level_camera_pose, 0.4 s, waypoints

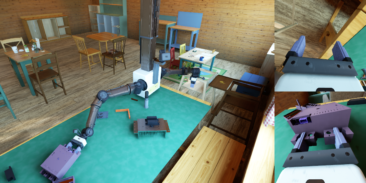R -463 971 770, -44 13 -89, -90 0 45, 72. L 656 934 1670, 0 100 0, -47 0 -88, 82. Base. Camera 1024, 0 53 85, 100 0 0
R384743443456513411410500545072 L664734667500600500453500412082 B500500500

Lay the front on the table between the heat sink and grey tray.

R392743438462513409408500539061 B508499483
